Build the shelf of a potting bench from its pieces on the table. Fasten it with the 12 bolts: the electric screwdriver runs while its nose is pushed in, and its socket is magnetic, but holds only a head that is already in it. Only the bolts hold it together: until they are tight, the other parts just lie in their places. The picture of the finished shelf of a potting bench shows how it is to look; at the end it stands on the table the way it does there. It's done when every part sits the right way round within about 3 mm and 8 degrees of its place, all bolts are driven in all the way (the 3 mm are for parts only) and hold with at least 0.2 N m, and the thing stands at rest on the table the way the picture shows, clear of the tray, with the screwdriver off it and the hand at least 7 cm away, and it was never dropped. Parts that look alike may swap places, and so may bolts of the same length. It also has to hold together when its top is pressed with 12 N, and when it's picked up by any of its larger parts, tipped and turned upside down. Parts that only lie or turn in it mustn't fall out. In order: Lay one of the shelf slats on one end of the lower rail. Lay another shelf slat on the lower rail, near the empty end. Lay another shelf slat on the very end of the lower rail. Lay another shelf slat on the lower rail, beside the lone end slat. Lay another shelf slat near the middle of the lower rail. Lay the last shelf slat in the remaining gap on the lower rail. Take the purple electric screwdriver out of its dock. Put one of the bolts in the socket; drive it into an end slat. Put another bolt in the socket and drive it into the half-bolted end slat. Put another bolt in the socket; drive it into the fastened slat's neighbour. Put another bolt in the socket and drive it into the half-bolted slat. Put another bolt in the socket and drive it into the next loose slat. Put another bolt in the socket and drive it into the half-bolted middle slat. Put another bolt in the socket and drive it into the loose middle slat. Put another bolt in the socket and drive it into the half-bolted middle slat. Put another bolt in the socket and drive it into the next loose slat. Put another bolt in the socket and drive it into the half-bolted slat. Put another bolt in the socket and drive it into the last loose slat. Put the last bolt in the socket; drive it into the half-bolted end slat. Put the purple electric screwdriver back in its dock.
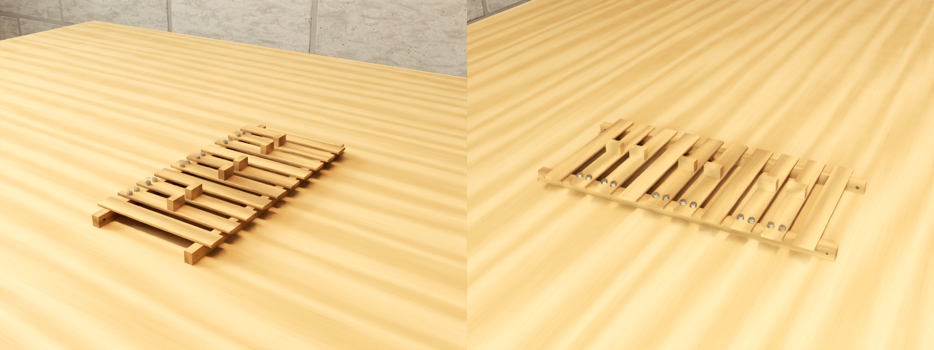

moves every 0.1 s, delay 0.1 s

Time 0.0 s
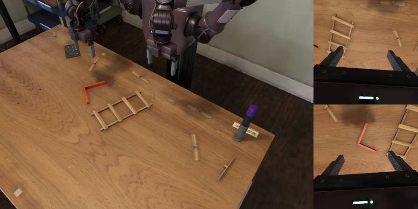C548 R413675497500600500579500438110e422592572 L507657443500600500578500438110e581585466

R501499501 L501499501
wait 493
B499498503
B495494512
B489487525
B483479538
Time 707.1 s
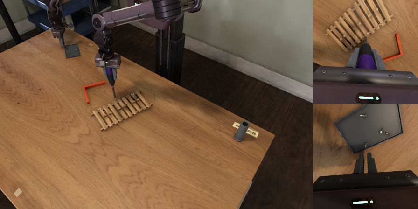C548 R344730595493600500499500400007e396613629 L446692467500600500401500513031e511590447

hold
hold
hold
hold
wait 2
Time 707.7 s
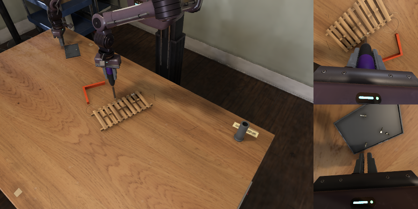C548 R343730595493600500499500400007e396613629 L446692467500600500401500513031e511590447

hold
hold
hold
hold
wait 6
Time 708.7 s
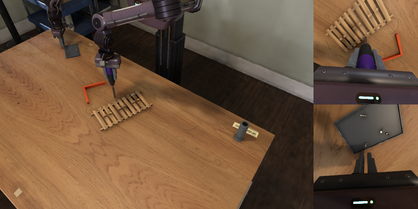C548 R344730595493600500499500400007e396613629 L446692467500600500401500513031e511590447

hold
hold
hold
hold
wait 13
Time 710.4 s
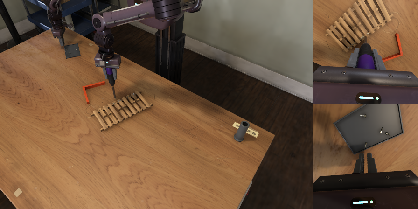C548 R344730595493600500499500400007e396613629 L446692467500600500401500513031e511590447

R502500500500500503500 L502501500
R502501500500500507500 L501504499
R503502501500499513500 L501507499
R504504501500499519500 L501508499
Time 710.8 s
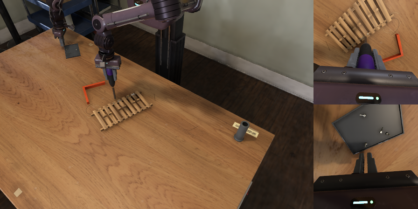C548 R343731594485599500499500400007e397612630 L446693467500600500401500513031e511591447

R505505500500499521500 L501507500
R505506499500499520500 L501506501
R504507500500499514500 L501504500
R503507500499499508500 L501503500
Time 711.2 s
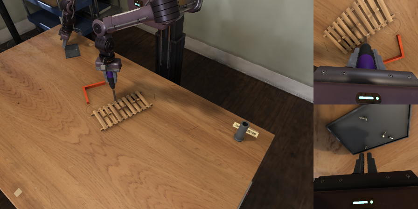C548 R345734594458591500500500400007e400609633 L446697467500600500401500513031e510593446

R502506500499500504500 L501502500
R501505500500500502500
R502504500 L502500500
R502502500500500500503
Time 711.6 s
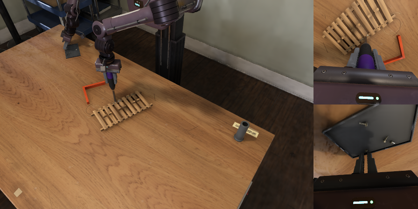C548 R345737594453588500501500400007e399610632 L446698466500600500401500513031e509594446

R501499500500500500503 L502500500
R501499501500500500503
R501499500500500500497
R501499500 L501499501
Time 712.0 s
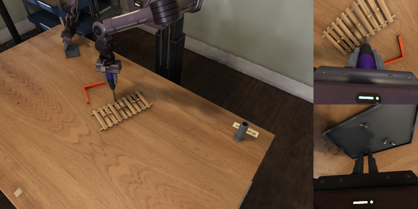C548 R346737594453588500501500400010e398611632 L446699466500600500401500513031e509595446

hold
hold
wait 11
R502499501
R504499501 L502499500
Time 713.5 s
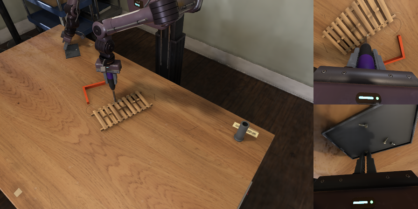C548 R345737594453588500501500400004e398611632 L446699466500600500401500513031e509595446

R507500500500500496500 L502500501
R508500499500500489500 L502501501
R508501499500500482500
R508501500500500477500 L501500501
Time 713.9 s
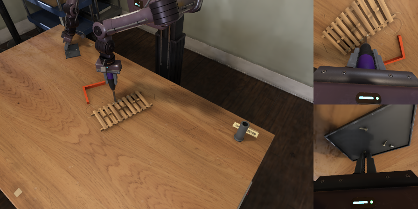C548 R348737594460592500501500400004e398611632 L446699467500600499401500513031e509595446

R508501500501500478500
R507501500501500483500
R504501500500500490500 L501499500
R502501500500500496495
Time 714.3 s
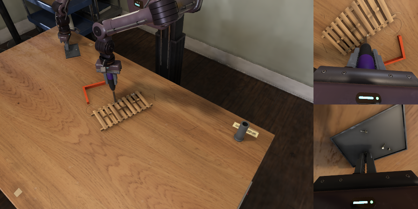C548 R350739594490599500501500400004e395614628 L446700467500600499401500513031e509595446

R501500500 L502499501501500501500
hold
hold
hold
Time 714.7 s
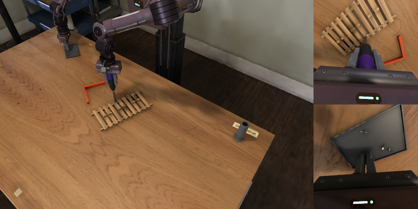C548 R350739594494600500501500400002e395615627 L446700466500600500401500513031e509595446

hold
hold
hold
hold
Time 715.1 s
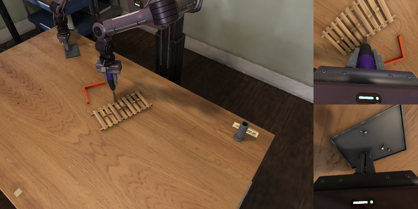C548 R350739594494600500501500400001e395615627 L446700467500600499401500513031e509595446

hold
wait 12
R501497500 L501500501
R502492500 L501502501
R504487497499496500500 L502503501
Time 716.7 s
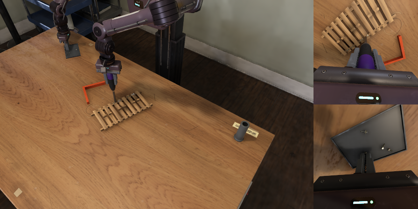C548 R350738594493600500501500400001e395614627 L446700467500600499401500513031e509595446

R508483492499490500500 L502503501
R514482484498482500500 L502503501
R521486477496473499500
R524491473495468499500 L501503501
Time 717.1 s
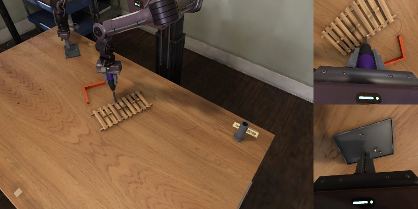C548 R355731589494600496522498402001e397611630 L446700467500600499401500513031e509596446

R526494473495467500500
R526495473495467501500
R526496473495467502500
R527497472494467503500 L502503500
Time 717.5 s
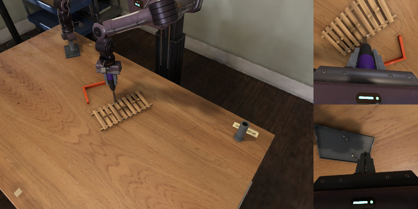C548 R365729577498599487566492426001e399610632 L446701467500600499401500513031e508596446

R527497472494467503500
R526497472494467504500
R526498472493467505500
R526499472493468505500
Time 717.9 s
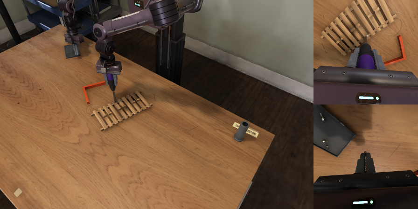C548 R377728564501597478595492469001e398610631 L446701466500600500401500513031e509596446

R527498473493468506500 L501503501
R527497473492468507500
R526497473492468508500
R525498473492468509500
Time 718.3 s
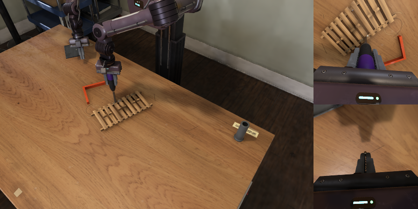C548 R388728552505595469598501518001e396612629 L446701466500600499401500513031e508596446

R526499472491469509500
R526499472491469510500
R526498472491470511500 L502503501
R526498472490470512500
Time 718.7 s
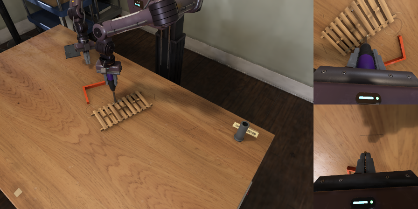C548 R399728539508591460578519560001e394615626 L446701466500600499401500513031e508596446

R526499472490470512500
R526499473490470513500
R526498473490471514500e491512483
R526498473490472514500 L501503501
